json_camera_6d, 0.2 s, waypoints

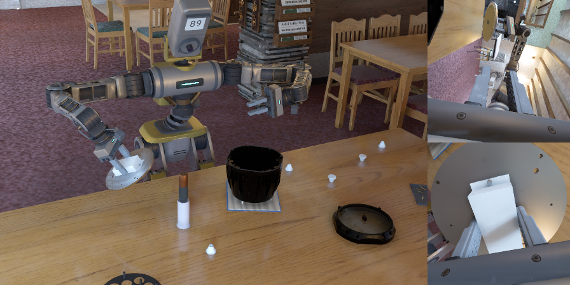R -291 74 1650, 48 70 52, -22 68 -70, 49. L 137 -124 1810, -90 31 -32, -14 -87 -46, 24. Base. Camera 991, 2 -90 -44
{"right": {"position": [-0.291, 0.074, 1.650], "rotation": [0.850, -0.218, -0.481, -0.224, 0.675, -0.702], "gripper": 0.049}, "left": {"position": [0.137, -0.124, 1.810], "rotation": [0.422, 0.369, -0.828, -0.144, -0.875, -0.463], "gripper": 0.024}, "base": [0.000, 0.000, 0.000]}

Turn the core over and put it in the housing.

{"right": {"position": [-0.252, 0.042, 1.656], "rotation": [0.801, -0.298, -0.519, -0.168, 0.720, -0.673], "gripper": 0.039}, "left": {"position": [0.118, -0.121, 1.799], "rotation": [0.434, 0.367, -0.823, -0.034, -0.906, -0.422], "gripper": 0.024}, "base": [0.000, 0.000, 0.000]}
